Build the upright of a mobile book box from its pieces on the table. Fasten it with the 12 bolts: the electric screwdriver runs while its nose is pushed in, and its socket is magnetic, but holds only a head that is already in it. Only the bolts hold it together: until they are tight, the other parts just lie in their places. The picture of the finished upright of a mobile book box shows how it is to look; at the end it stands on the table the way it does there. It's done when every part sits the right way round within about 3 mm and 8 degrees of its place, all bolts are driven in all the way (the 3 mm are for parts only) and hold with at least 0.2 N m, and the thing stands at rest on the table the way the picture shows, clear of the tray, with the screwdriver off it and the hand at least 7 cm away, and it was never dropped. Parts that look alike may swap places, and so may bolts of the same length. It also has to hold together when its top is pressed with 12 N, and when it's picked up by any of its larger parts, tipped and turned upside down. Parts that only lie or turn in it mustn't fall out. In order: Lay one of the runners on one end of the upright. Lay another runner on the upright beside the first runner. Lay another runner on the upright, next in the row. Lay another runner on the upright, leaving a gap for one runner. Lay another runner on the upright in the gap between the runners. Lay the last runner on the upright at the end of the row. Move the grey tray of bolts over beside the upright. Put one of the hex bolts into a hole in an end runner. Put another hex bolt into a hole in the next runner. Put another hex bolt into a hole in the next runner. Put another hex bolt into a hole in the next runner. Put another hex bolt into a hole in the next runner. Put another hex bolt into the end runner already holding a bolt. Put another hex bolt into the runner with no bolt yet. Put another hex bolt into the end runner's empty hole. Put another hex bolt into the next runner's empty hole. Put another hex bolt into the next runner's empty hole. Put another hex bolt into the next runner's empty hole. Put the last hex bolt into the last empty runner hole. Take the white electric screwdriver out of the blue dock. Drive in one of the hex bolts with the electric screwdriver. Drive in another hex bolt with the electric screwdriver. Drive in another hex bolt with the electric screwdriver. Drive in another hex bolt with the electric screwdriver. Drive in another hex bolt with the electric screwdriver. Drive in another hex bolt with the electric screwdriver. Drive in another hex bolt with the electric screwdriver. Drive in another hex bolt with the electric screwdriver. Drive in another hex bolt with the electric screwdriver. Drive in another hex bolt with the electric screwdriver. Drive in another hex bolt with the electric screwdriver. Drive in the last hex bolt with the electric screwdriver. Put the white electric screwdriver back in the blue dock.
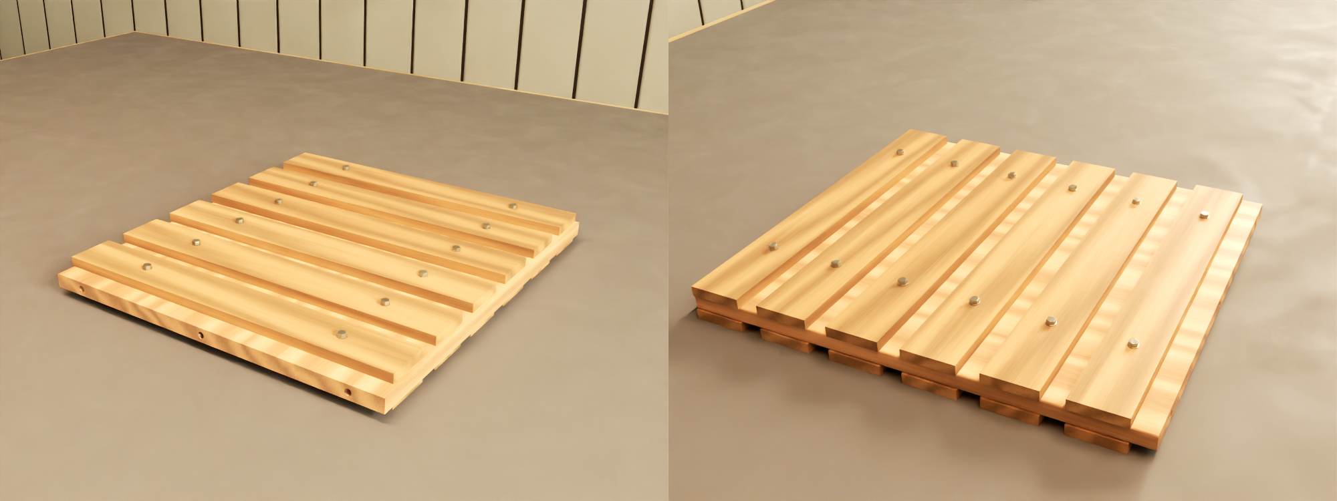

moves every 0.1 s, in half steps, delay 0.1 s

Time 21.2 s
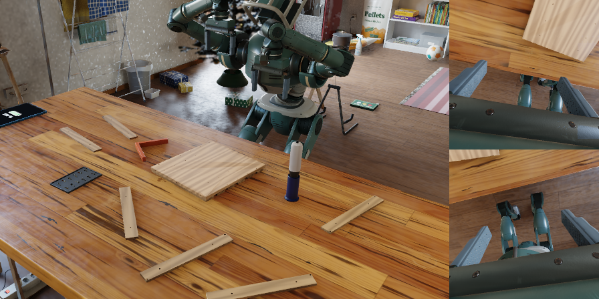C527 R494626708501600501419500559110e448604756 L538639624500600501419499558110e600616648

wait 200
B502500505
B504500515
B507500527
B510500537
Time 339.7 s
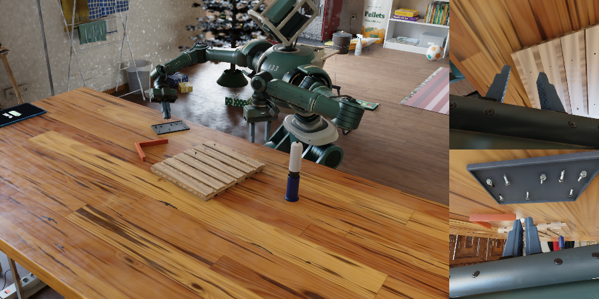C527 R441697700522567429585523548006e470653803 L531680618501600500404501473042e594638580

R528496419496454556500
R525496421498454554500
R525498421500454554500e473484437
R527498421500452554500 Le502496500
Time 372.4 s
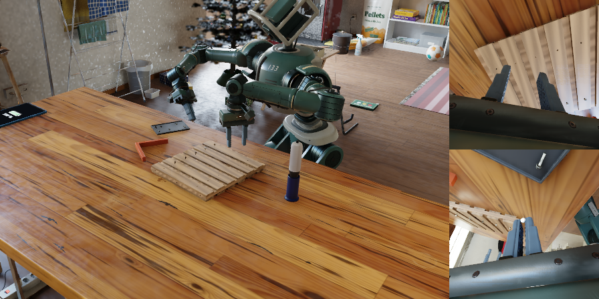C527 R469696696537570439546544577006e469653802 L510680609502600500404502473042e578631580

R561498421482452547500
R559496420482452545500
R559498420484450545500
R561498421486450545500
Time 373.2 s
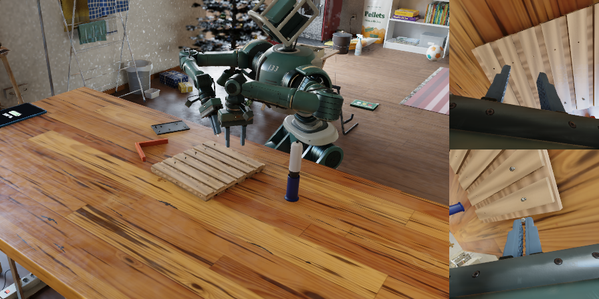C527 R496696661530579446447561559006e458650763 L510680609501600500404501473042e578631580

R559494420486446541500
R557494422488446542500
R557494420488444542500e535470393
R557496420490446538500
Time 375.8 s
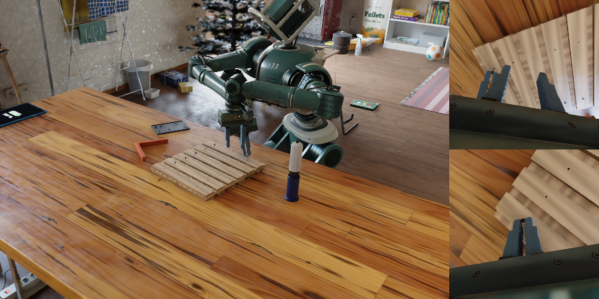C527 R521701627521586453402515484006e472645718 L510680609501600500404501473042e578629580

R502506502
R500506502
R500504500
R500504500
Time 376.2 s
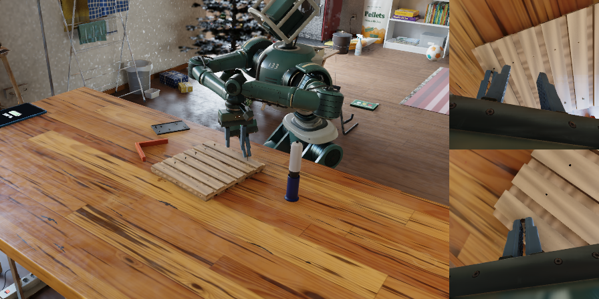C527 R522702627521586453402515484006e472645718 L510680609501600500404501473042e578629580

hold
R500504500
hold
hold
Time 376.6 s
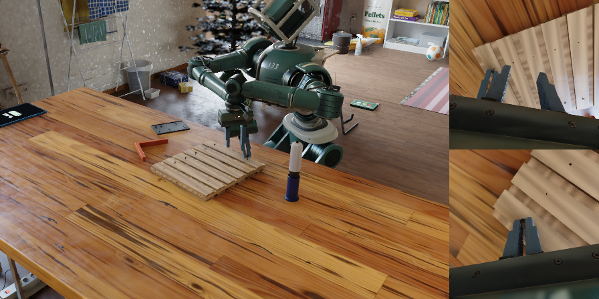C527 R522703627521586453402515484006e472646718 L510680609501600500404501473042e578629580

hold
hold
hold
hold
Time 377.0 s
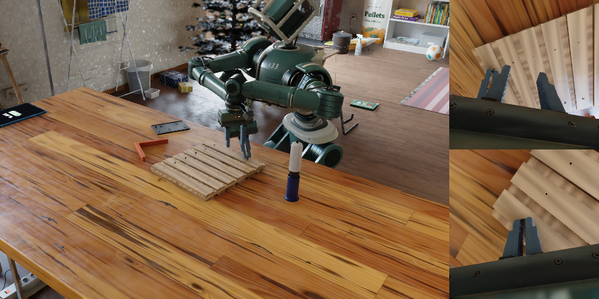C527 R522703627521586453402515484006e472646718 L510680609501600500404501473042e578629580

hold
hold
hold
hold
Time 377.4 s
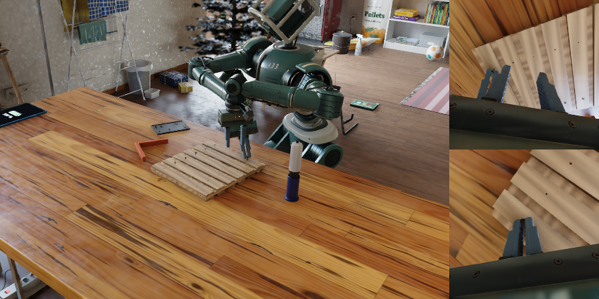C527 R522703627521586453402515484006e472646718 L510680609501600500404501473042e578629580

hold
hold
hold
hold
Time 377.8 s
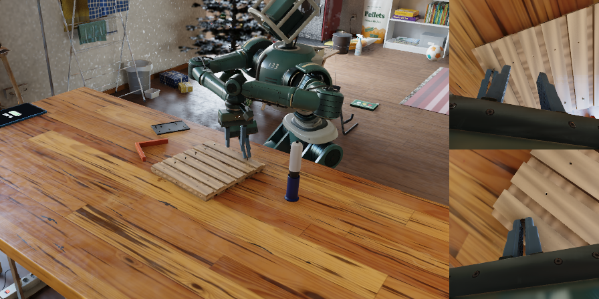C527 R522703627521586453402515484006e472646718 L510680609501600500404501473042e578629580

hold
hold
hold
hold
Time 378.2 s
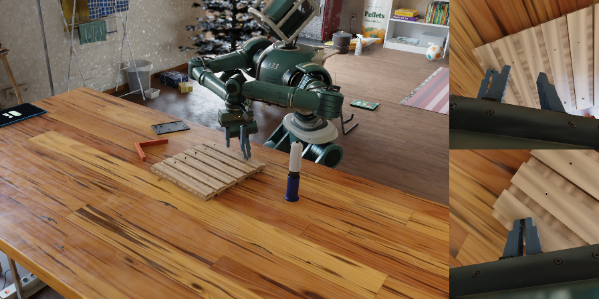C527 R522703627521586453402515484006e472646718 L510680609501600500404501473042e578629580

hold
hold
hold
hold
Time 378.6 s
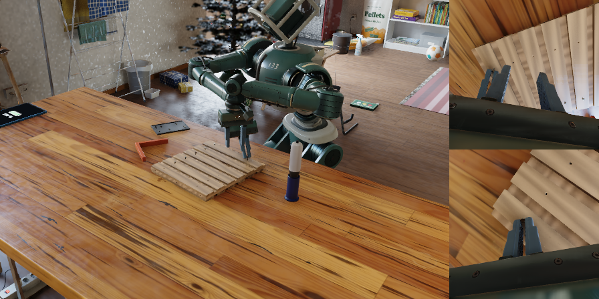C527 R522703627521586453402515484006e472646718 L510680609501600500404501473042e578629580

hold
hold
hold
hold
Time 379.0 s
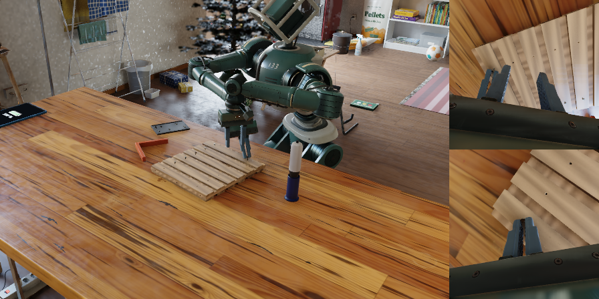C527 R522703627521586453402515484006e472646718 L510680609501600500404501473042e578629580

R500502500
R500504500500500500514
R500502500500500500508
hold
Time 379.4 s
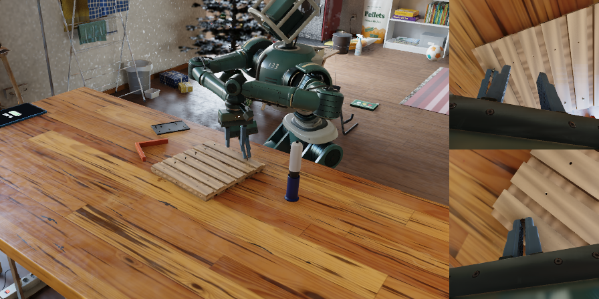C527 R522703627521586453403516484012e472646718 L510680609501600500404501473042e578629580

R496504500
L500500500500500500471
R496492500 L492502510502500502500
R496472502 L479506525506498502500
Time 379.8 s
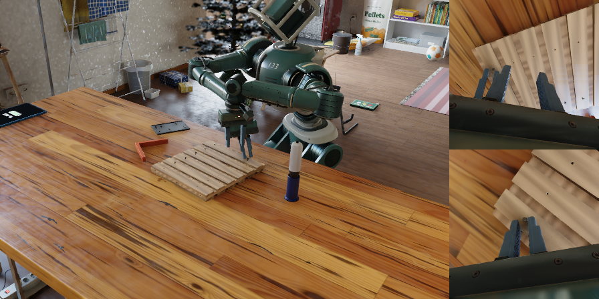C527 R522703627521586453403516484013e472646718 L510680609501600500404501473037e578629580

R487458521504506498500 L462510548512498505500
R470458549508514496500 L447512568518496509500
R455470572512518495500 L438514581520496509500
R450482586516520493500 L436514587520496509500e435492513
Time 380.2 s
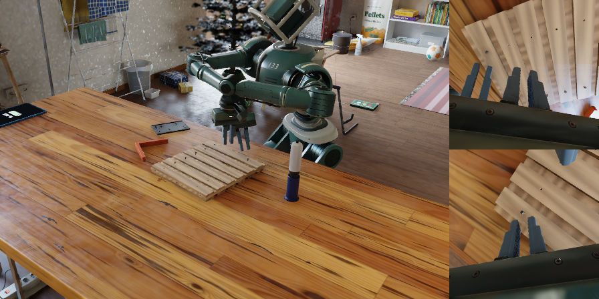C527 R518696632520587454402517490014e469641722 L502682618497600508404500471013e570628581

R448488592518524493500 L436516589522496511500
R446488592516524493500 L436516587524494511500
R444488590516524495500 L438514587524494509500e437504519
R444490592518524495500 L436514589522496509500
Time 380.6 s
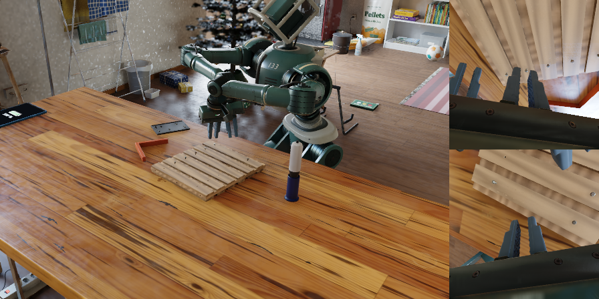C527 R507692652517591462403522509014e462637739 L488686637490597523406498467013e556628584

R444492592518526495500 L436514589522496511500
R446492590516526497500 L438514587522494511500
R446492592516524497500 L438512585522494511500
R446494594516526497500e504484590 L438512585524496509500e443520534
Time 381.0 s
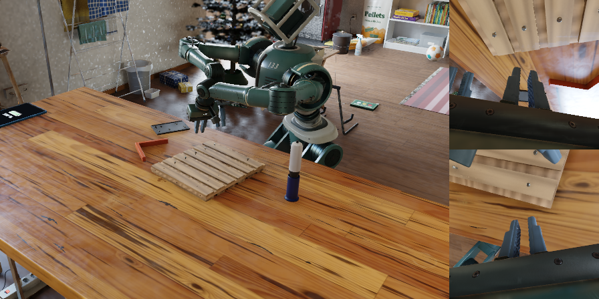C527 R495690671514594470407523530014e459634758 L474689656483591538407498463013e542630589

R444492596516526497500 L436514585524496509500
R446488596516526499500 L436516585522496509500
R446488594514526499500 L436516587522496509500
R448490594514526499500 L436512585524496509500
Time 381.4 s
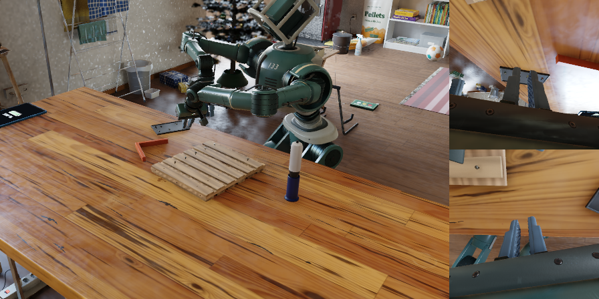C527 R483688692510597478415520549014e461632777 L461692675476582551408498460013e529636597

R448490594516526501500e529492577 L436510585524496509500
R448490594516526501500 L436510585522496509500
R448488592514526501500 L445518576520496509500
R448490590514528503500 L455532560516496507500
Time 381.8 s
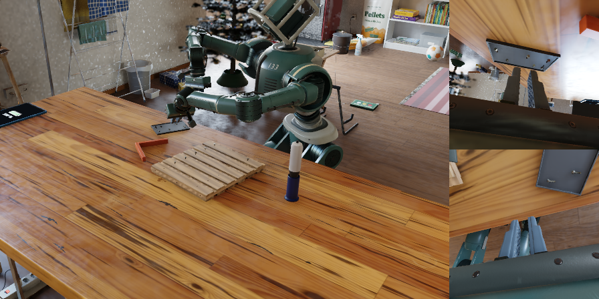C527 R472686712507599486427514567014e467631795 L447695694470571564409500458013e518645609

R448490588514528503500e534498556 L470540537510498504500
R448490590514526503500 L487536515
R450490586512524505500 L496524502502498502500
R455492578512522505500
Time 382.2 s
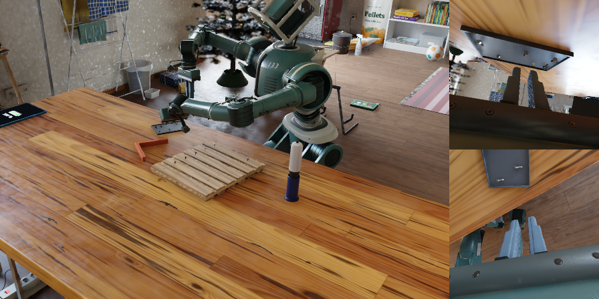C527 R461683732504600495442507581014e474632808 L440702703467565569410501456013e513654616

R463492562510518502500 L500502498
R474494545506514502500
R485498525504508502500
hold
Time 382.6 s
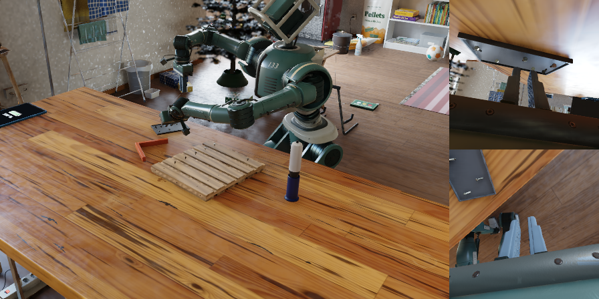C527 R453682746501600500454500589014e480634815 L440703703467565569410501456013e514655616

R498500500
hold
hold
hold
hold
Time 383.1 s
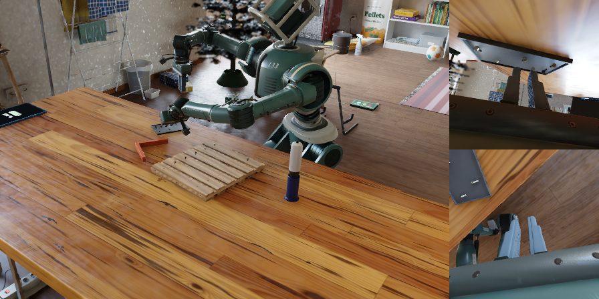C527 R452681747501600501455499589014e480634815 L440703703467565569410501456013e514655616

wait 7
L502506502
L506514502
L506518502
L502516498
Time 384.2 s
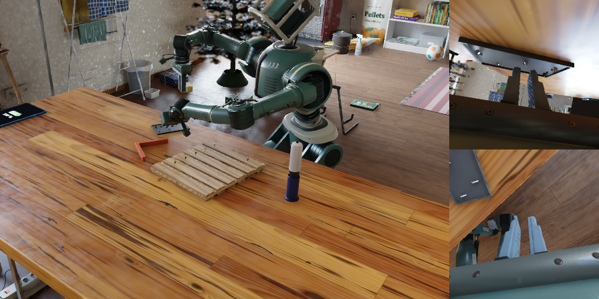C527 R452681747501600501455499589014e480634815 L441705703467565569410501456013e514655616

L502514498
L502510500
L502506500
L500506500
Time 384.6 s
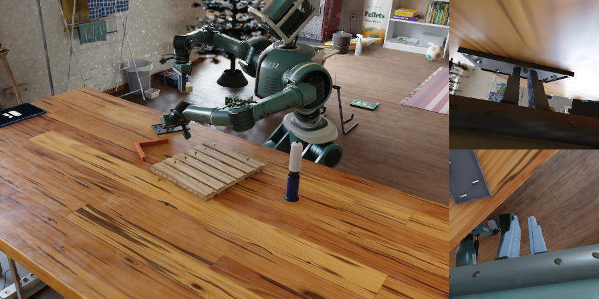C527 R452681747501600501455499589014e480634815 L441708703467565569410501456013e514657616

hold
hold
L502506500498500500487
hold
hold
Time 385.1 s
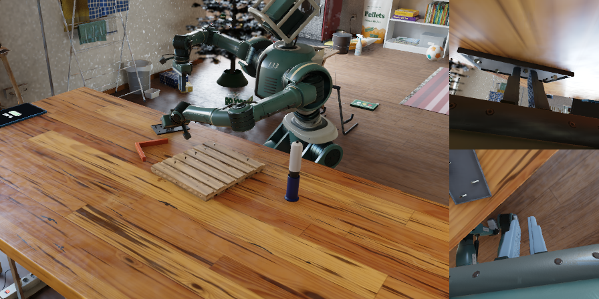C527 R452681747501600501455499589014e480634815 L441708703466564569410500456011e514657616

hold
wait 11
L500498498
L500480496
L499458486494500500500
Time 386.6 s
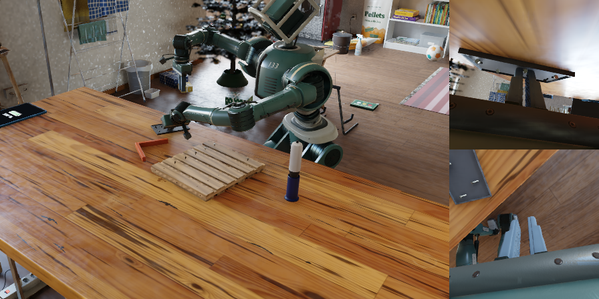C527 R452681747501600501455499589014e480634815 L442708703466565568410500456006e514657616

L500446462484502497500
L501454434470502497500
L502476406458502496500
L505494388450504494500e513430487
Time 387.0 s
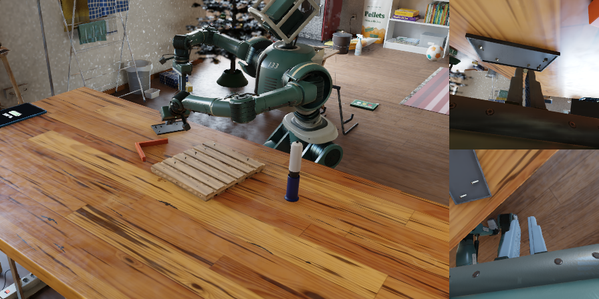C527 R452681747501600501455499589014e480634815 L442698695468573560410496457006e515646613

Re502496500 L507500382448504494500
L507500382448504492500
L507498382448506490500
L507498384448506488500
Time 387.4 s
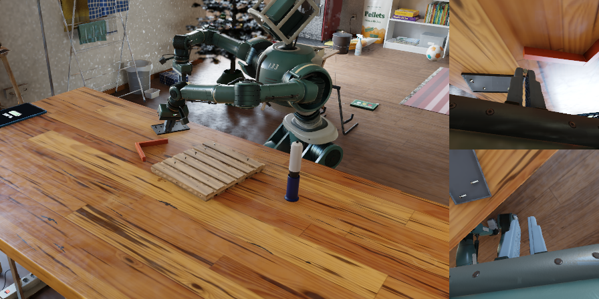C527 R452681747501600501455499589014e480633815 L443697667474593526408484464006e518631610

L507498384448506488500
L507496382449508486500
L507494382451508484500e495472516
L507492384451506484500
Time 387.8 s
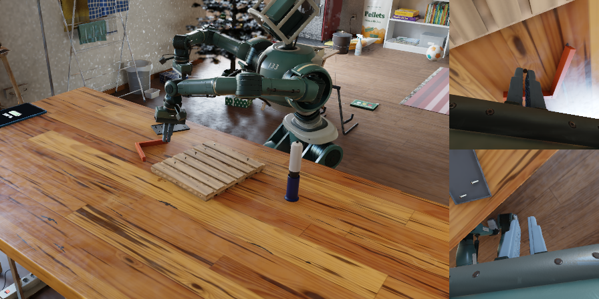C527 R452681747501600501455499589014e480633815 L445696644483598495405482474006e518626611

L507490384451506484500
L507494388453506482500
L504502402459506482500
L503512426469504487500
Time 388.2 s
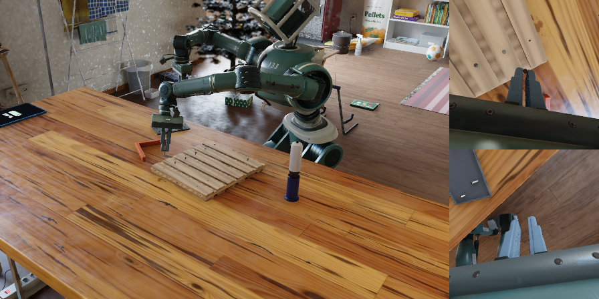C527 R452682747501600501455499589014e480633815 L447694619494592462402487484006e517622615

L502526458482502493500
L501528486492502498500
L500522500
L498510502500500500500
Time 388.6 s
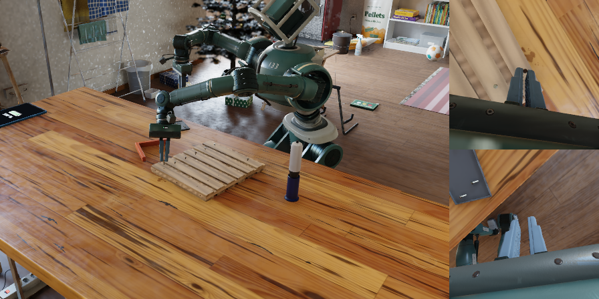C527 R452681747501600501455499589014e480633815 L447699609499585448401491488006e515626617

hold
hold
hold
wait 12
L500504500
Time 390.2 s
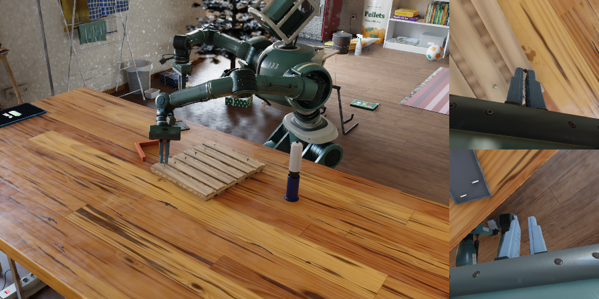C527 R452681747501600501455499589014e480633815 L447700609499585448401491488006e514626617

L500508500
L500508500
L500506500
L502504500
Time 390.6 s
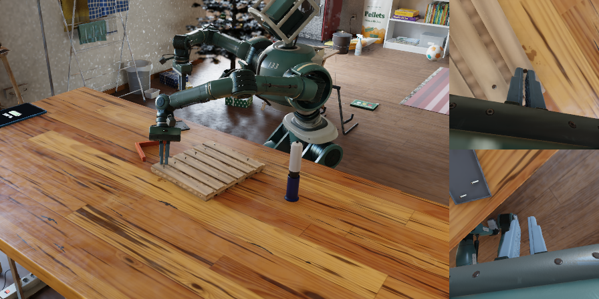C527 R452681747501600501455499589014e480633815 L447701609499585448401491488006e514627617

L500504500
hold
L500504500
hold
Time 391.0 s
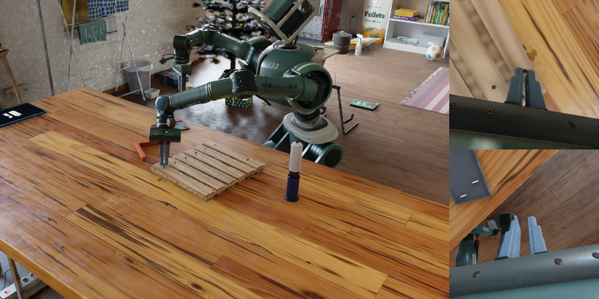C527 R452681747501600501455499589014e480633815 L447702609499585448401491488006e514628617

L500504500
hold
hold
hold
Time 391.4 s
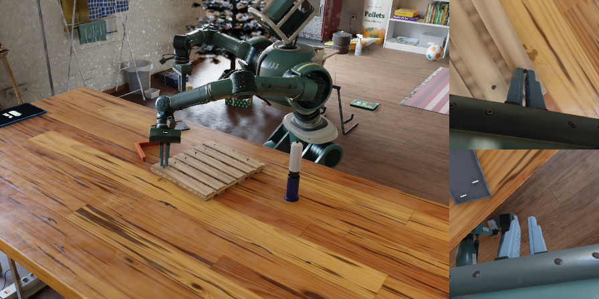C527 R452681747501600501455499589014e480633815 L447702609499585448401491488006e514628617

hold
hold
hold
hold
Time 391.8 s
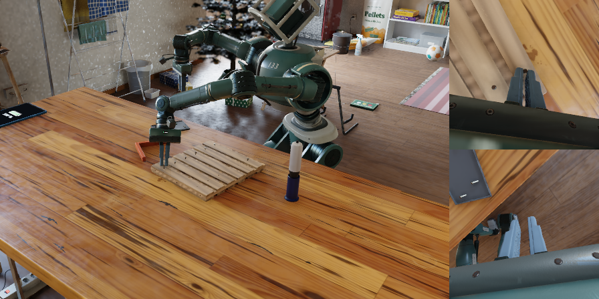C527 R452681747501600501455499589014e480633815 L447702609499585448401491488006e514628617

hold
hold
hold
hold
hold
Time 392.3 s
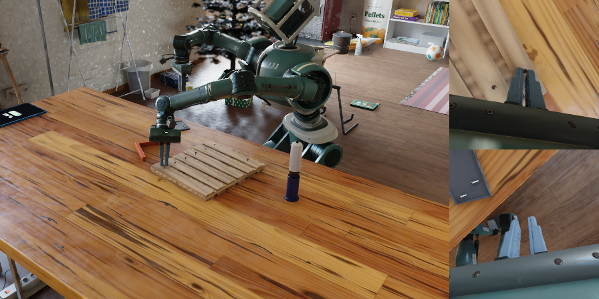C527 R452681747501600501455499589014e480633815 L447702609499585448401491488006e514628617

hold
hold
hold
hold
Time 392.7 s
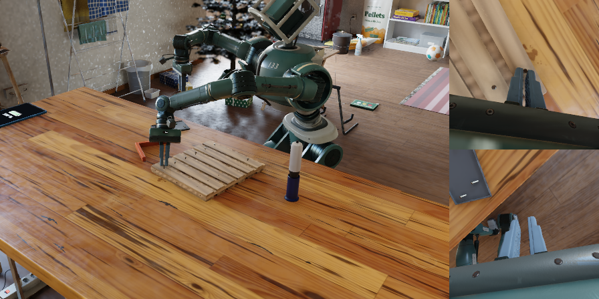C527 R452681747501600501455499589014e480633815 L447702609499585448401491488006e514628617

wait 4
L500502500
hold
L500502500500500500514
L500502500500500500508
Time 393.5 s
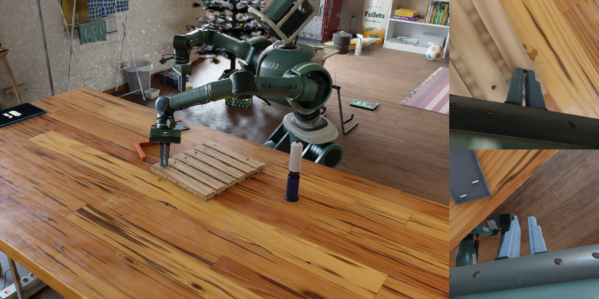C527 R452681747501600501455499589014e480633815 L447703609499585448401491488011e514628617

hold
hold
L500494502
L500478502
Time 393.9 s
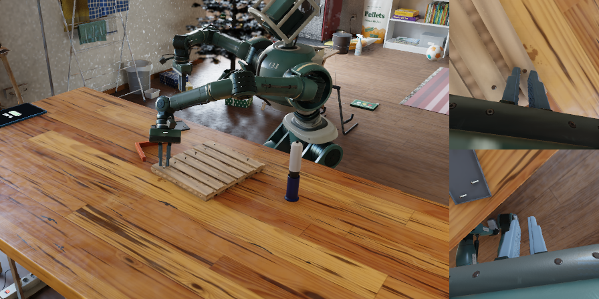C527 R452681747501600501455499589014e480633815 L447703609499585448401492488014e514628617

L497462514506498504500
L492462546518496511500
L487474577527494517500
L484492599535494522500
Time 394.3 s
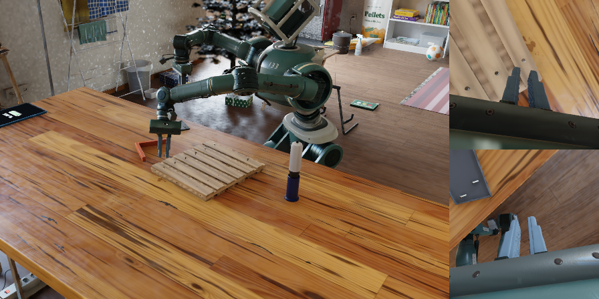C527 R452681747501600501455499589014e480633815 L446696616495589455402487485014e515624616

L483504607539492522500
L483506609541492520500
L481506609543490520500
L481504607543490518500
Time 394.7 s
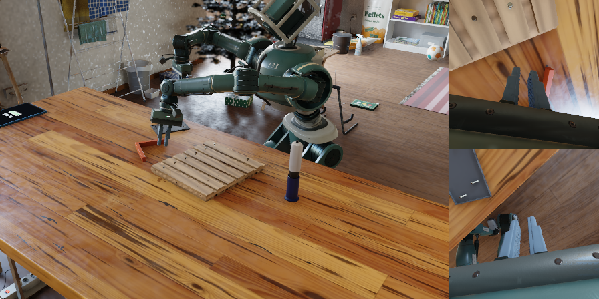C527 R452681747501600501455499589014e480633815 L442696639482597482406478474014e516625615

L483504609543492516500
L483502611543492516500
L481502611543492514500
L481502611546492512500
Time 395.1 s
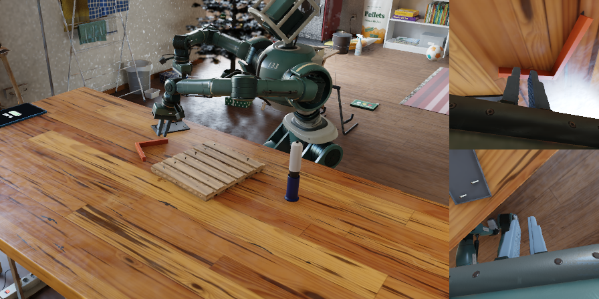C527 R452681747501600501455499589014e480633815 L438696663470595511411477460014e515630615

L483502609546492512500
L485500607546492510500
L485498607546494508500e487540517
L483500605546494508500
